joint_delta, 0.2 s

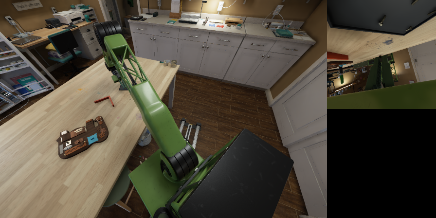R joints 6 58 81 -3 98 -2, 803 -91 54, -83 4 -56, -5 -100 0, 6. Torso joints 555. Base. Camera -2 145 710, 48 -41 -78, -65 -76 0

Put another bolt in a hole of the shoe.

R464474545435429449494
